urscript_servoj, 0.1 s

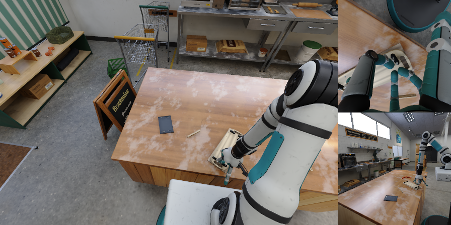R joints 18 34 140 38 7 -121, 366 -81 49, 4 6 -100, 41 91 7, 13, tips 0 -15 132, 110 -36 132, 9 12 131, -8 11 131, -109 -36 132. Torso joints 720. Base. Camera 16 197 900, 61 9 -78, 15 -99 0
servoj([0.3151, 0.5896, 2.4434, 0.6578, 0.1181, -2.1177])
rq_move(233)
set_thumb([0.000, -0.015, 0.132])
set_index([0.110, -0.036, 0.132])
set_middle([0.009, 0.012, 0.131])
set_ring([-0.008, 0.011, 0.131])
set_little([-0.109, -0.036, 0.132])
set_torso([0.720])
set_base([0.000, 0.000, 0.0000])

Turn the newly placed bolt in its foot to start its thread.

servoj([0.3558, 0.6091, 2.4505, 1.0114, 0.1160, -2.3049])
rq_move(229)
set_thumb([0.000, -0.016, 0.133])
set_index([0.113, -0.037, 0.129])
set_middle([0.010, 0.013, 0.132])
set_ring([-0.009, 0.013, 0.132])
set_little([-0.113, -0.037, 0.129])
